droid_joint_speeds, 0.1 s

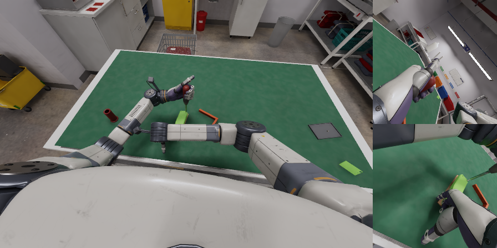R joints 51 -4 -94 93 30 -93 96, 349 153 28, -28 -1 -96, 96 2 -28, 72, tips 15 -12 123, 15 105 124, 6 44 74, -10 40 66, -21 39 60. L joints 24 22 -27 78 129 -62 2, 522 31 229, -47 -86 20, -88 48 -3, 0, tips 64 -97 79, 21 -36 82, 5 -30 72, -11 -29 67, -29 -44 76. Torso joints 724. Base. Head 9 60. Camera 116 10 659, 49 8 -87, 15 -99 0

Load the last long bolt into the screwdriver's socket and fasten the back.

[0.00, 0.00, 0.00, 0.00, 0.00, 0.00, 0.00, 0.25, 0.000, 0.000, 0.000, 0.000, 0.000, 0.000, 0.000, 0.000, 0.000, 0.000, 0.000, 0.000, 0.000, 0.000, 0.000, 0.00, 0.00, 0.00, 0.00, 0.00, 0.00, 0.00, 1.00, 0.000, 0.000, 0.000, 0.000, 0.000, 0.000, 0.000, 0.000, 0.000, 0.000, 0.000, 0.000, 0.000, 0.000, 0.000, 0.000, 0.000, 0.000, 0.00, 0.00, 0.00]
